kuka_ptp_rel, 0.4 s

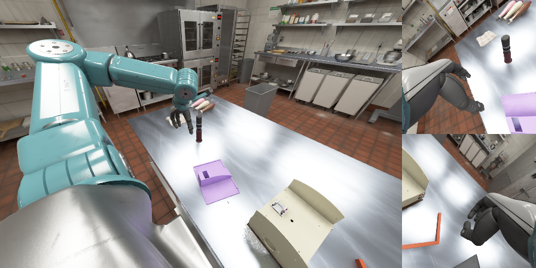R joints 41 41 -28 116 -146 91 -143, 518 -260 207, 0 0 -100, 100 0 0, 2, tips 18 34 106, 18 60 108, 6 44 74. L joints 8 109 -4 127 79 -93 133, 353 476 293, 9 -13 -99, 8 -99 14, 74, tips 15 -2 124, 21 -91 125, 4 -91 125. Torso joints 319. Base. Head 51 38. Camera 118 67 627, 49 61 -62, 78 -63 0

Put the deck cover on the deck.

R: PTP_REL {A1 -0.38, A2 0.04, A3 -0.07, A4 -0.10, A5 -0.18, A6 -0.39, A7 0.01}
R: GRIP(2.3)
L: PTP_REL {A1 20.23, A2 -10.50, A3 -19.08, A4 0.41, A5 -0.92, A6 -2.13, A7 -2.00}
L: GRIP(73.7)
SET_torso({t1 2.4})
